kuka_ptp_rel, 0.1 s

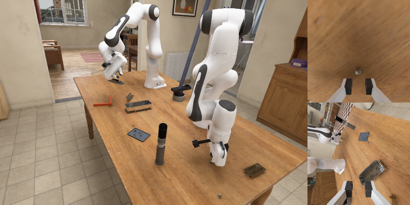R joints -11 5 33 134 72 56 -65, 498 -57 251, -13 82 -55, 51 -42 -75, 22. L joints -31 14 -14 160 26 7 -105, 286 645 42, 0 1 -100, -57 -82 -1, 23. Camera 879 1028 630, -47 -76 -45, -87 50 6

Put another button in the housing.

R: PTP_REL {A1 -1.27, A2 4.55, A3 -0.81, A4 -1.54, A5 3.64, A6 3.37, A7 -0.50}
L: PTP_REL {A1 0.05, A2 -0.01, A3 -0.04, A4 0.01, A5 -0.04, A6 0.00, A7 0.04}
